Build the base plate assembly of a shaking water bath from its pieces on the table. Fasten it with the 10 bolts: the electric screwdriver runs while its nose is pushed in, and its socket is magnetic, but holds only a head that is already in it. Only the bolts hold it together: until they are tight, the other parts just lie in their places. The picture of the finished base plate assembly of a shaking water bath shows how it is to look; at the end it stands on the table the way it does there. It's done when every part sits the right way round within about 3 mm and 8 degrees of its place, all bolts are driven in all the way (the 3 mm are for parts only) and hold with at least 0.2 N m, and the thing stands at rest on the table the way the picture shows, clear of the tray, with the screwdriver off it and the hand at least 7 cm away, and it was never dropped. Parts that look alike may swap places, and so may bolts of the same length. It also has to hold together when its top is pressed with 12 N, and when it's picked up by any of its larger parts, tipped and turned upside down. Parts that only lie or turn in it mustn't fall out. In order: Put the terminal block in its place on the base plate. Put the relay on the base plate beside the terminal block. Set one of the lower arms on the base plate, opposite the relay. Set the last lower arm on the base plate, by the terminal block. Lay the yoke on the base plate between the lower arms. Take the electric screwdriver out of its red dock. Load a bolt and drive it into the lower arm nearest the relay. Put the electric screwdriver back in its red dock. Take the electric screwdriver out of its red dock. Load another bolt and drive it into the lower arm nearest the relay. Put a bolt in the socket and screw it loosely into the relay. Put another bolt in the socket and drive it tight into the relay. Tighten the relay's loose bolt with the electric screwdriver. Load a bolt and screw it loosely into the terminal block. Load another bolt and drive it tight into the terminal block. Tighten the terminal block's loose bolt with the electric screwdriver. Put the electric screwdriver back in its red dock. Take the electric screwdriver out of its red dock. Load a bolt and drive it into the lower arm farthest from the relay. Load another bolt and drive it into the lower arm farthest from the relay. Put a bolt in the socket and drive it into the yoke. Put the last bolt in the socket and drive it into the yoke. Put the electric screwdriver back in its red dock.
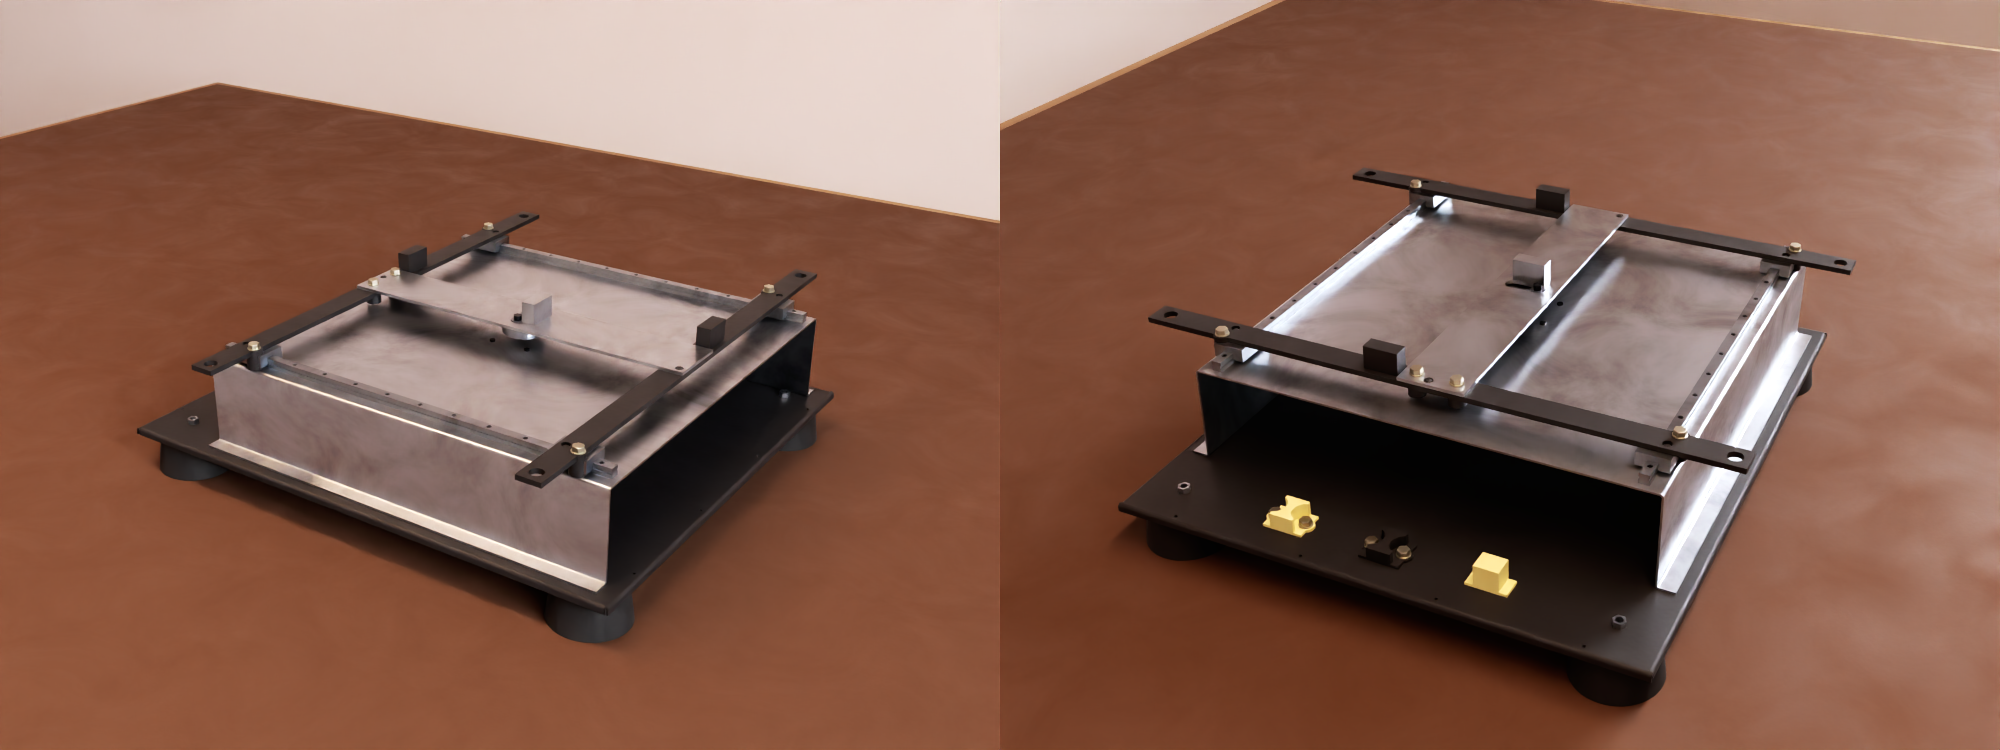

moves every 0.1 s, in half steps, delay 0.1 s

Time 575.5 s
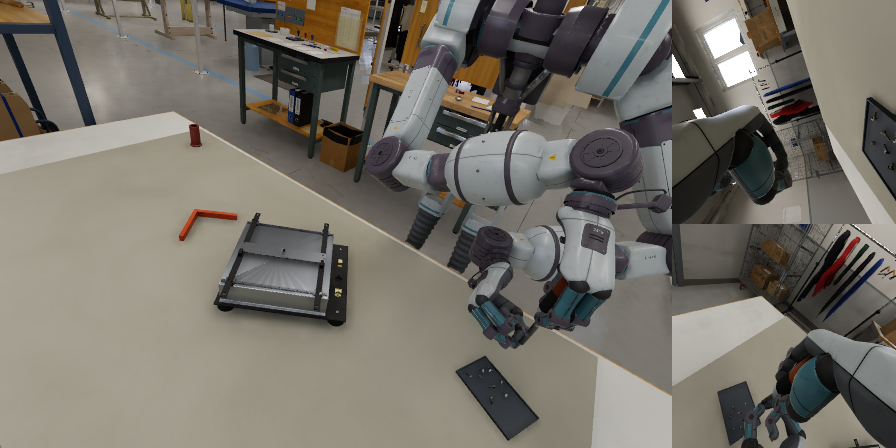C537 R606595333501600501458501409022t521534653i534576654m509577654e552590439 L606622332538515409589522540000t525450633i528435636m509445581e722598391

Lt499496498
R500500500
Rt502524493e572548522
hold
R503500503e514510504
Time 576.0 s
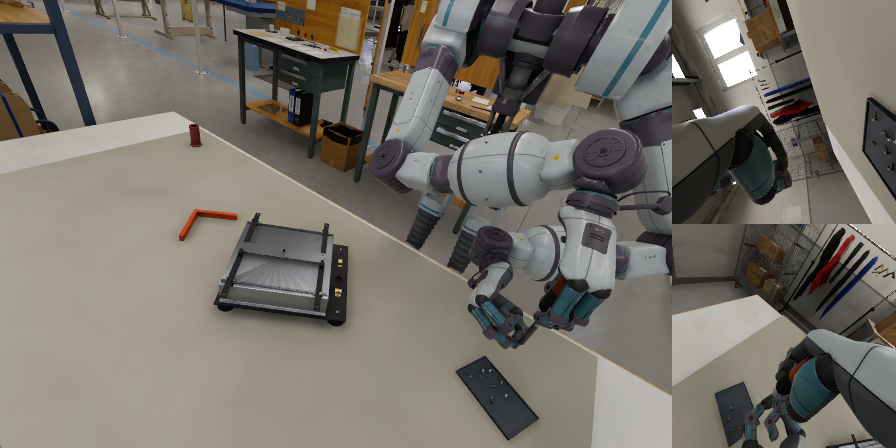C537 R605594332501600501457501410022t521534653i534576654m509577654e558594440 L606621332538515409589522540000t524450633i528435636m509445581e722598391

R499492498498496501500e469482494 Lt500497498i500502499
R497498500500486500500e452476495
R497500500500476500500e439472495
R498496501500474500500e435468496
R501496502502474499500e438464496 L501500502
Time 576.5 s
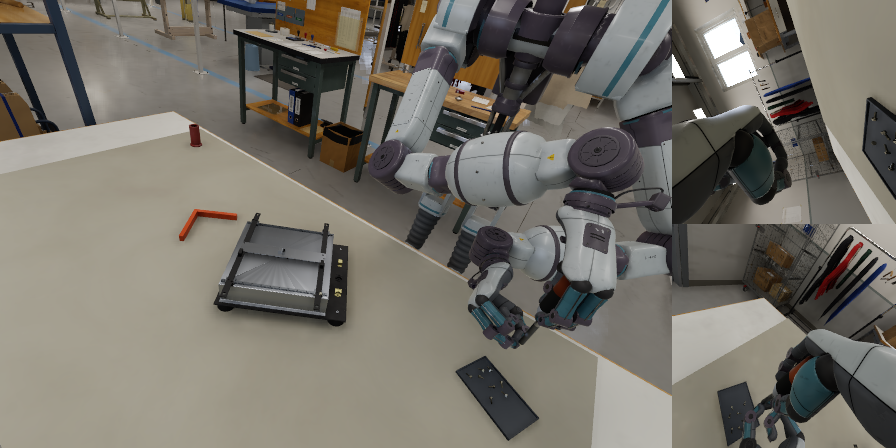C537 R605595333500600501465501406022t521534653i534576654m509576654e552591440 L606622332538515409589522540000t524450633i528435636m509445581e722598391

R501496502502474499500e445466498
R501498502500474497500
R501500502500474497500
R500498500500474497500
R500496500499474498500
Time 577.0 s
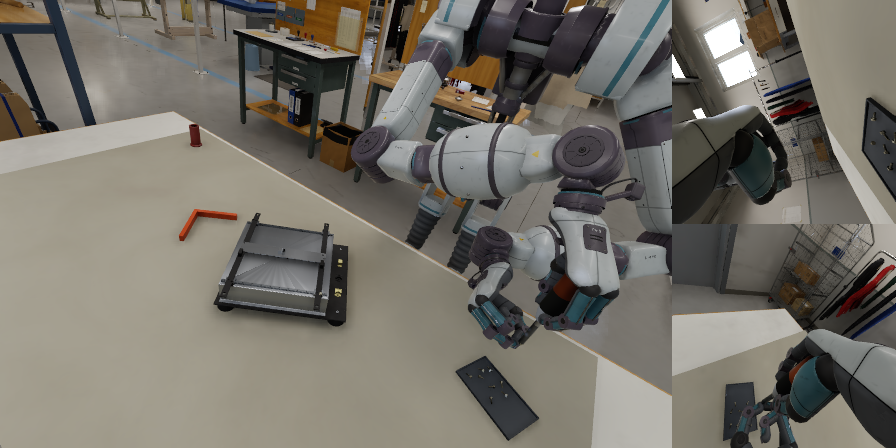C537 R606595333500600501489501401022t521534653i534576654m509577654e540585440 L606622332538515409589522540000t524450633i528435636m509445581e722598391

R500498500500478500500
R500500500
R500500500
hold
hold
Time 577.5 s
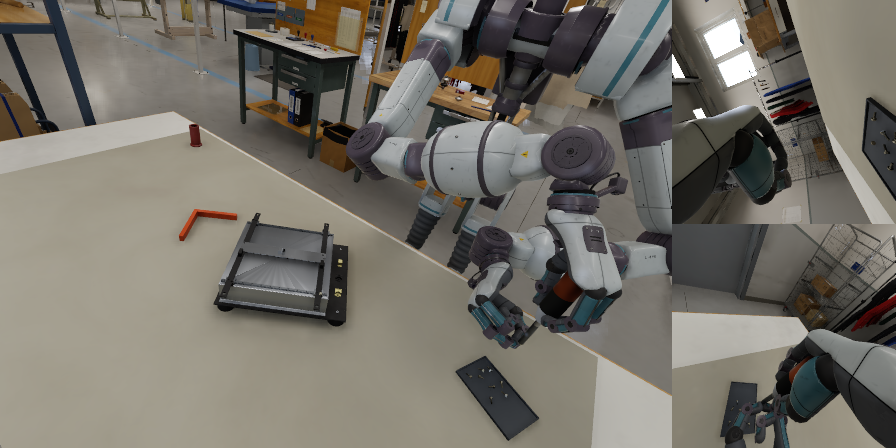C537 R606595333500600501504501400022t521534653i534576654m509577654e537584441 L606622332538515409589522540000t524450633i528435636m509445581e722598391

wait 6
Rt501525492
hold
R500500500500492500500
R500500500500482500500
R500498500502478499500
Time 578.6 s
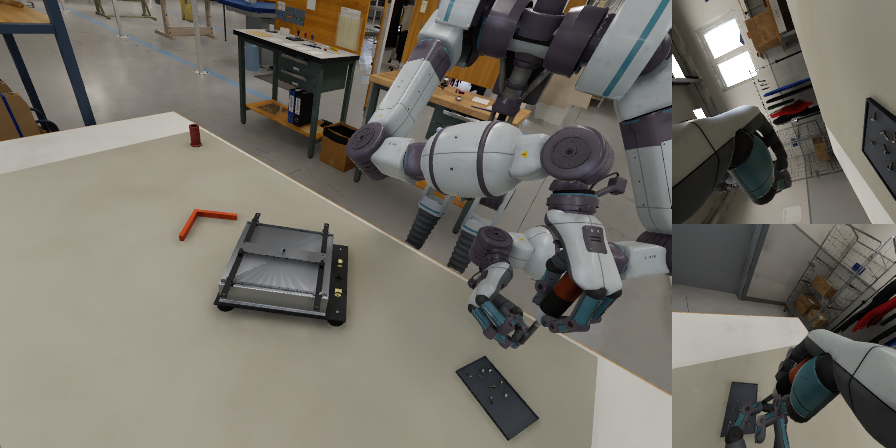C537 R606595333500600501506501400022t521534653i534576654m509577654e537584441 L606622332538515409589522540000t524450633i528435636m509445581e722598391

R500498500500476497500
R501498502499476498500
R501498502500476500500 Li500503498
R500498500502476499500
R498498501502478499500
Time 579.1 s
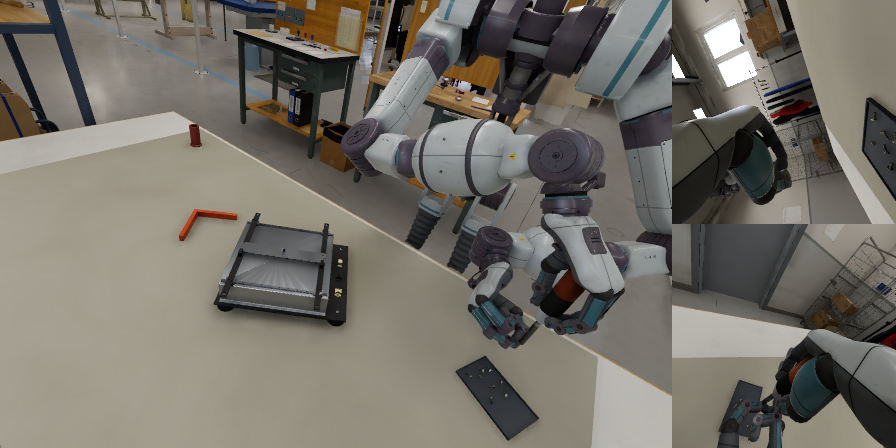C537 R606595333500600501528501404022t521534653i534576654m509577654e533582442 L606622332538515409589522540000t524450633i528435636m509445581e722598391

R498498501502478499500
R500498500500476500500
R500498500500476500500
R500498500502476499500
R500498500502476499500
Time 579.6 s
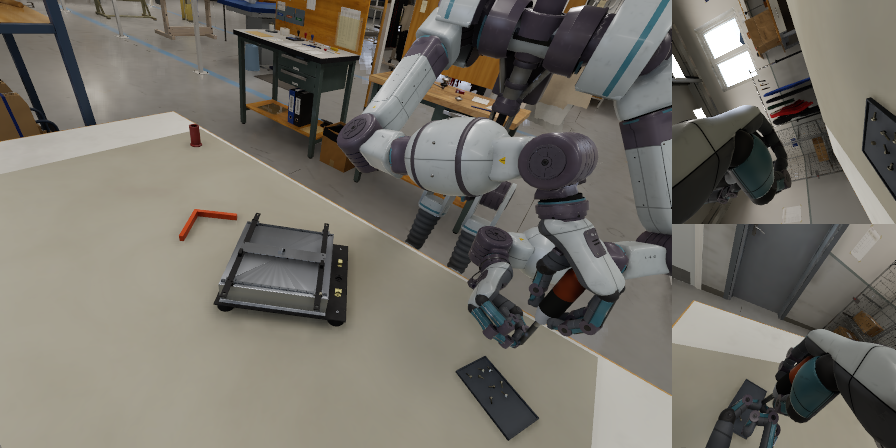C537 R606595333499600501549501413022t521534653i534576654m509577654e530579441 L606622332538515409589522540000t524450633i528435635m509445581e722598391

R500498500500476500500
R500500500500476500500
R500500500502476499500
R500500500502478499500
R500498500500478500500
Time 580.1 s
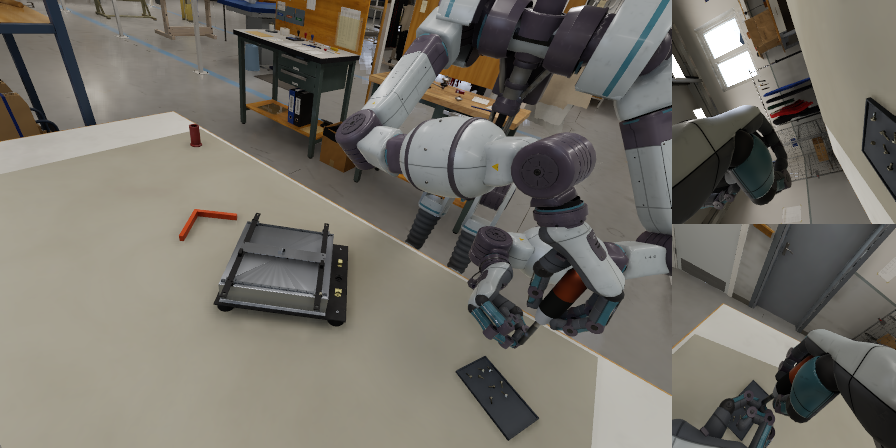C537 R606595333499600501568501426022t521534653i534576654m509577654e529576440 L606622332538515409589522540000t524450633i528435635m509445581e722598391

R500498500500476500500
R501498502500476500500
R501500502500476500500
R498500501500476500500
R498498501502476499500
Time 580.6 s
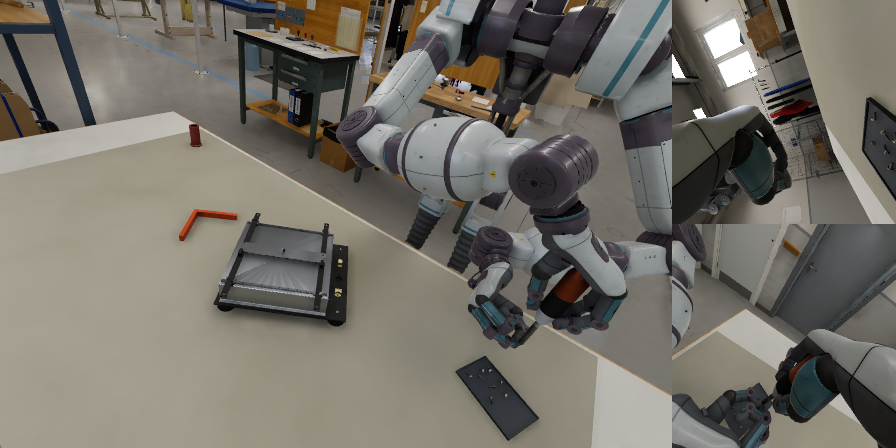C537 R606595333499600501582501443022t521534653i534576654m509577654e529573437 L606622332538515409589522540000t524450633i528435635m509445581e722598391

R500498500502476499500
R500498500500478500500
R500498500500478500500
R500498500500482500500
hold
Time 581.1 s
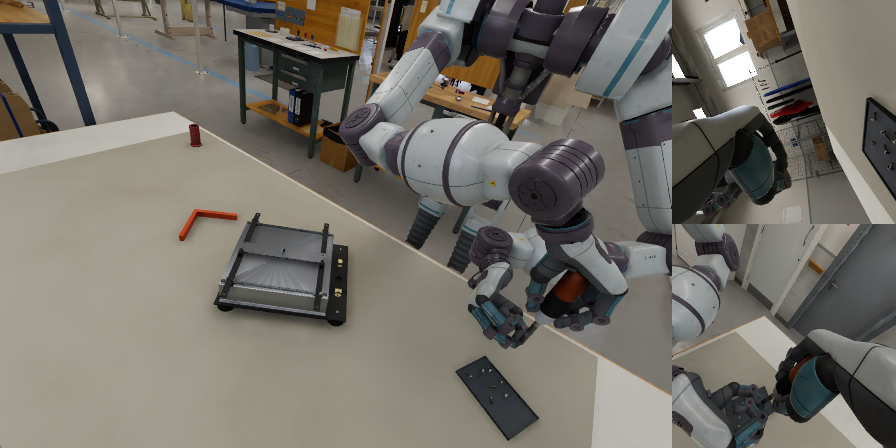C537 R606595333500600501593501463022t521534653i534576654m509577654e530571434 L606622332538515409589522540000t524450633i528435635m509445581e722598391

hold
hold
hold
Re521524501 Lt501497499i500502499
Lt500499500i500501500
Lt500501500i500499500
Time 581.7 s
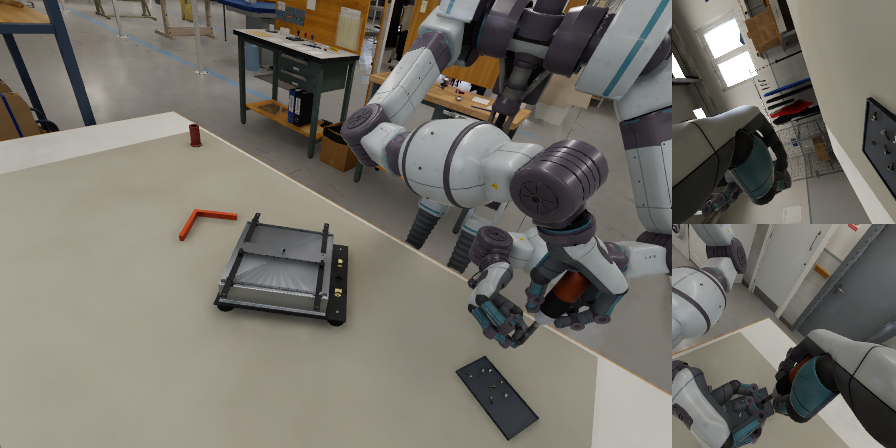C537 R606595333499600500594501466022t521534653i534576654m509577654e533572434 L606621332538515409589522540000t524450633i528435635m509445581e722598391

Rt502525493
Lt500501500
Lt500502500i500499500
Lt500503500i499497500
Lt500506500i499492500m500500502
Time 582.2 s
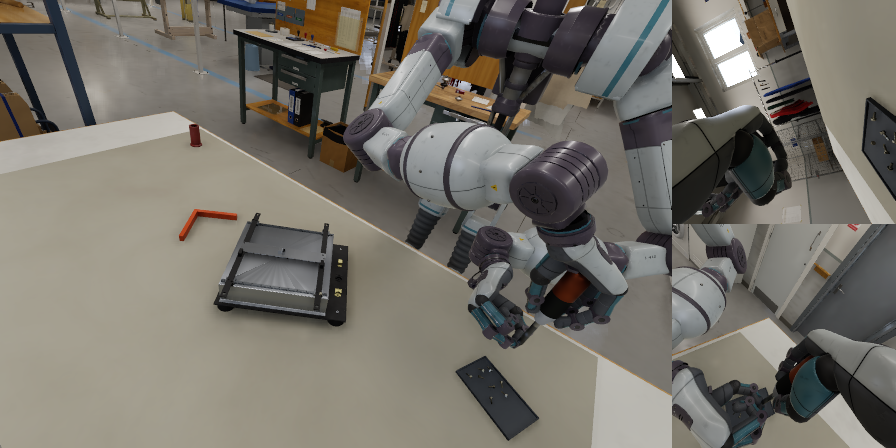C537 R606595333499600501594501466022t521534653i534576654m509577654e534573434 L606622332538515409589522540000t524452633i528434635m509445581e722598391

Li499492500m500501506
Lm500500507
Li500498500m500500507
Lm500500506
Lm500500505
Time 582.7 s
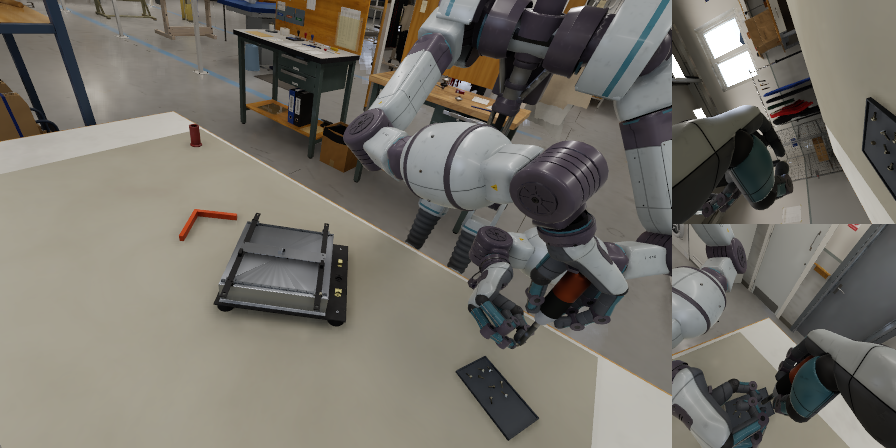C537 R606595333499600501594501466022t521534653i534576654m509577654e534573434 L606622332538515409589522540002t524457633i527425635m509445588e722598391

Lm500500503
hold
R500494500
R498488501
R498476501
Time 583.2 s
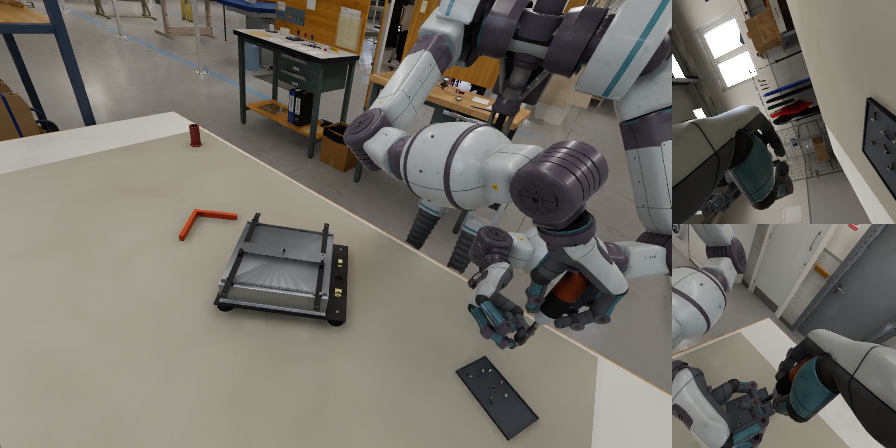C537 R606595333499600501594501466022t521534653i534576654m509577654e533573434 L606622332538515409589522540002t523458633i527425635m509445592e722598391

R500464500
R503460500
R501462502i497488496
R498476501
R500488500
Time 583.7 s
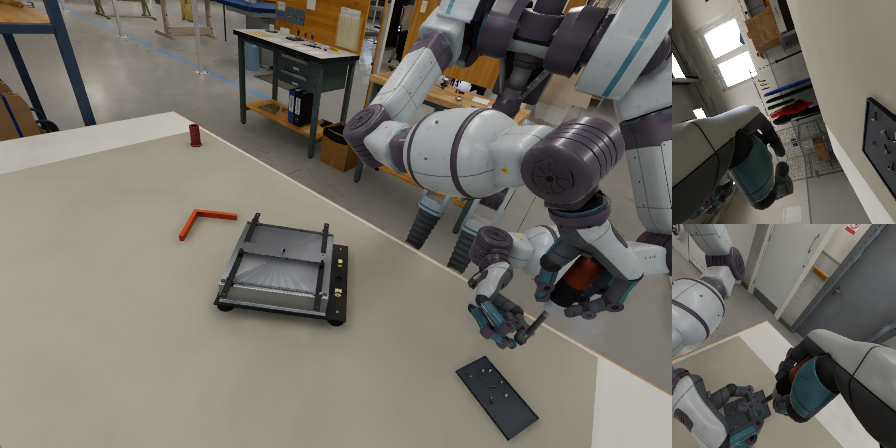C537 R606587333499600500594501466022t521534653i534576654m509577654e533570432 L606622332538515409589522540002t524458633i527425635m509445592e722598391

hold
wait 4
Rt502525492
hold
hold
hold
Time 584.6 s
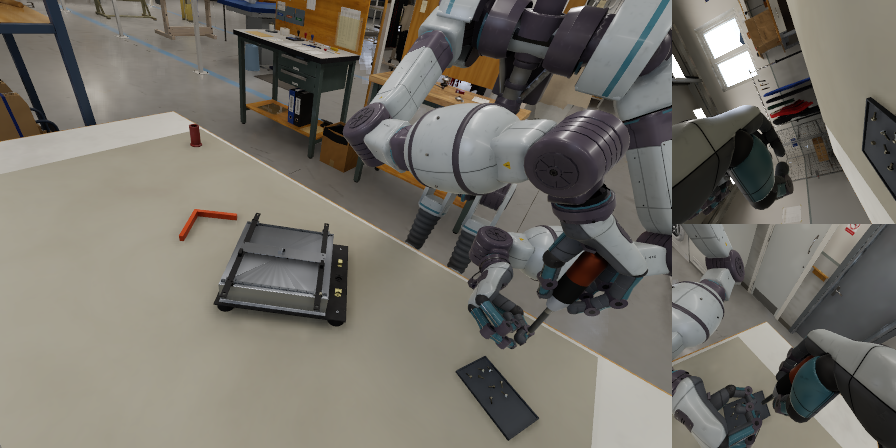C537 R606585333499600501594501466022t521534653i533577654m509577654e533569431 L606622332538515409589522540002t524458633i527425635m509445592e722598391

hold
hold
hold
hold
hold
hold
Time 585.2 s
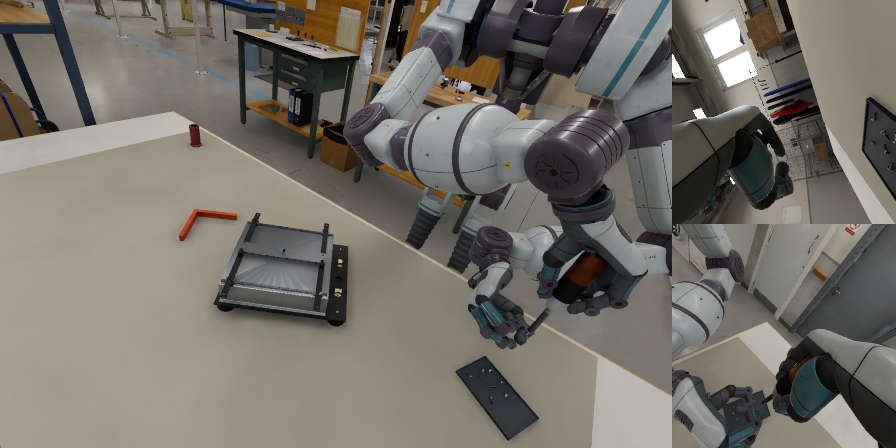C537 R606585333499600501594501466022t521534653i533577654m509577654e533569431 L606622332538515409589522540002t524458633i527425635m509445592e722598391

hold
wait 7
R500492500 L500504500
R500478500 L500516500
R494462505 L503522500507498505500
R483452517500504500500 L506520501516498513500e504498502
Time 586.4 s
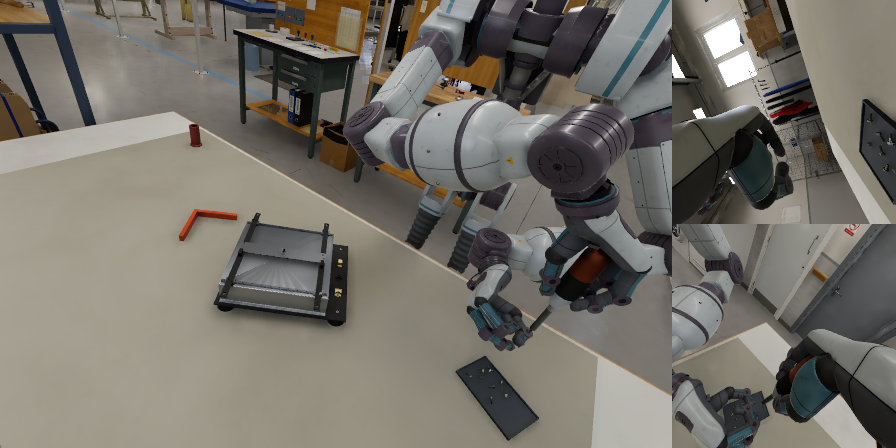C537 R606582333499600500594501466022t521534653i533577654m509577654e532568431 L606624332538516409589522540002t524458633i527425635m509445592e722599391

R466452535500510500500 L507516499524496517500
R446462554500514500500 L507516499528496519500
R429478568502518499500 L507516499529496520500
R425486573502518499500 L507514499529496520500
R425492573501518502500 L507512497529496520500
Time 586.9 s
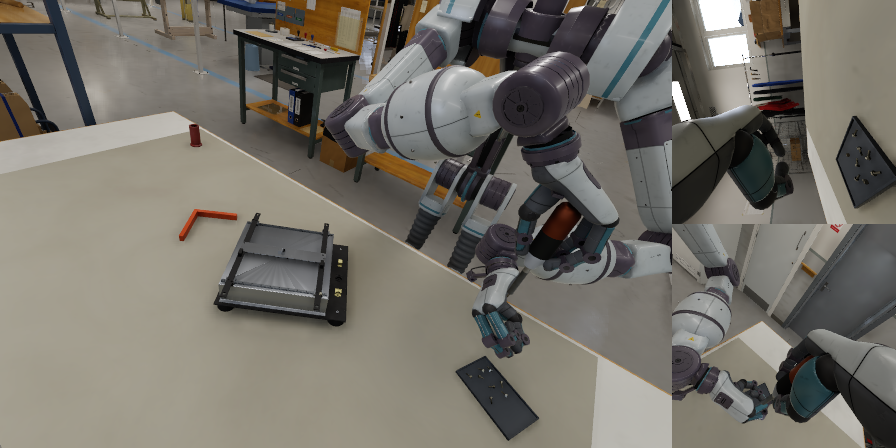C537 R593573346500600500589500455022t521534653i533577654m509577654e521568439 L608630332536543417583526549002t524458633i527425635m509445592e724598392

R427498572501518502500 L510514497529496520500e517486496
R428506570502518499500 L512516496529496520500
R427512569502520499500t501525492 L510516497528496521500
R427518569503520500500 L510516497526494520500
R426518570503518500500 L512516496528494519500
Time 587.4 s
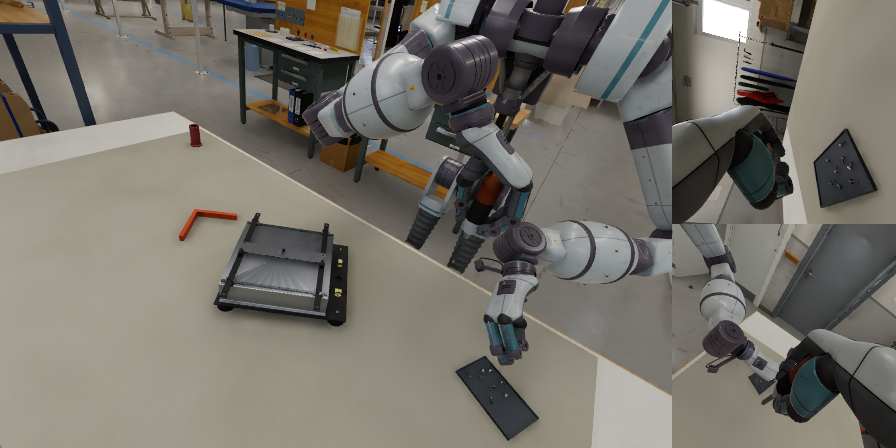C537 R573575365500600500580500440022t521534653i533577654m509577654e506574462 L610635332528569434576526560002t524458633i527425635m509445592e730595392

R426518570503518500500 L512516496529496520500e527476492
R427518572500518500500 L511516494529496520500
R428520570500518500500 L512518496529496520500
R429518568503518500500 L512518496529496520500
R430520569503518500500 L513518494529496520500
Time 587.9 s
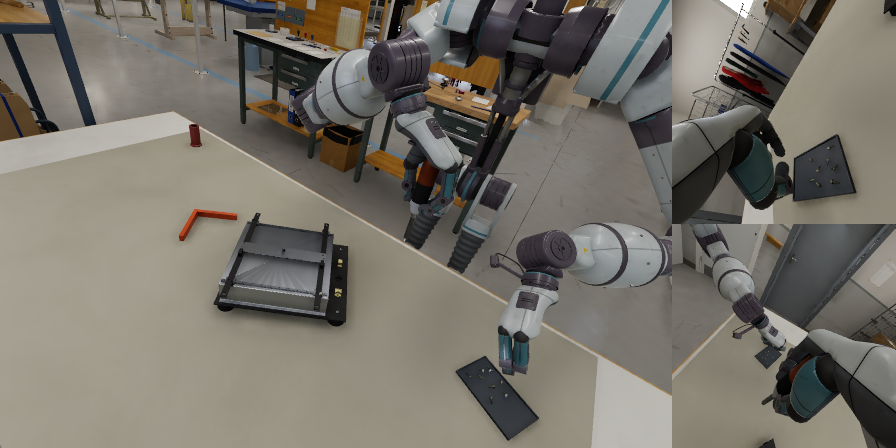C537 R553580385500600500568500427022t521534653i533576654m509577654e495578491 L613641332516589457569522569002t524458633i527425635m509445592e736589391

R430522569501518502500 L514518492526496520500
R428524570501518502500 L515520493526496520500
R428526570500518500500 L513518494529496520500e527466492
R430532569500518500500 L512514496528496519500
R431540568500518500500i499488496 L512512496521496517500
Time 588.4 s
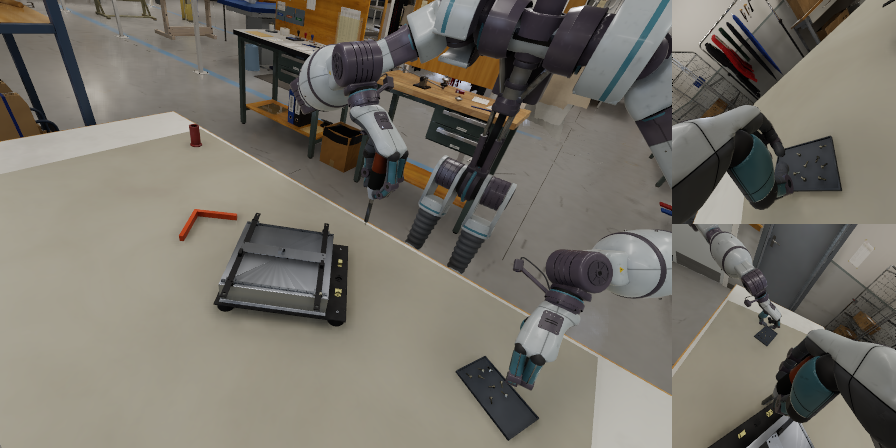C537 R533587404500600500554500416022t521534653i533576654m509577654e490575522 L615646331500598482562514577002t524458633i527425635m509445592e743582390

R433548564503516500500 L508514501514496512500
R436550561503516500500 L503504497507498505500
R441552555501516502500
R450554546500512500500 L500500500
R462548533500508500500
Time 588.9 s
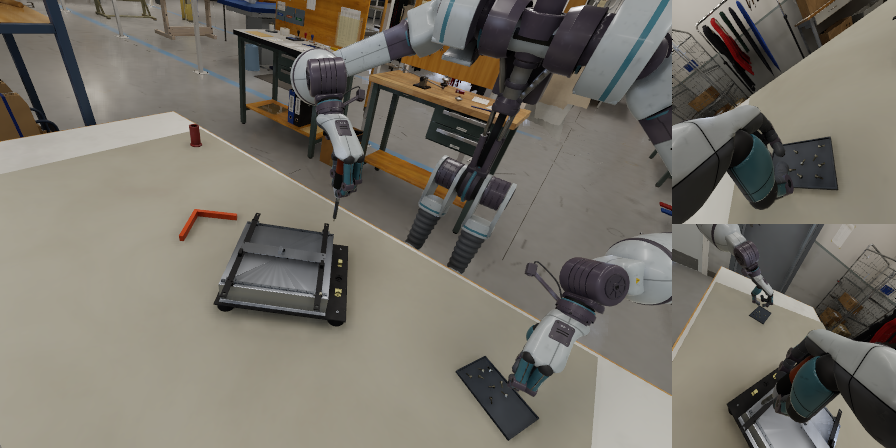C537 R516601421500600501540501409022t521534653i534576654m509577654e491568551 L617648331493599491560511579002t524458633i527425635m509445592e746578389

R483540517
R495530504
R500518500t502525492
R500508500
hold
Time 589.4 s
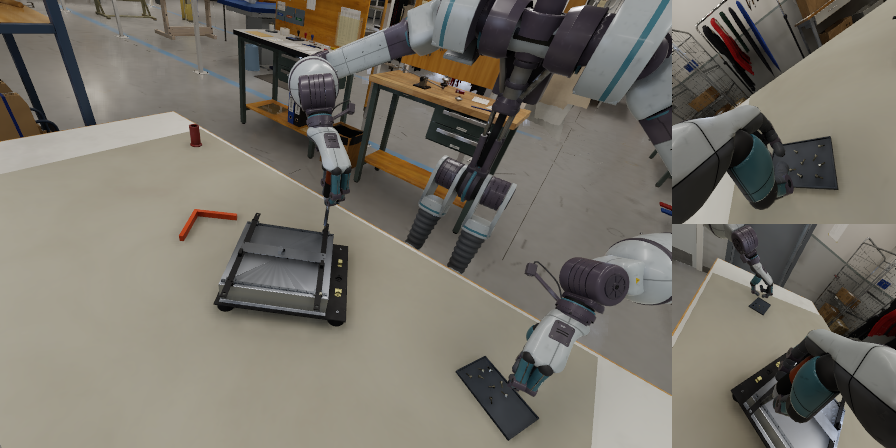C537 R512610424500600501538501408022t521534653i534576654m509577654e493566558 L617648331493599491560511579002t524458633i527425635m509445592e746579389

hold
hold
hold
hold
hold
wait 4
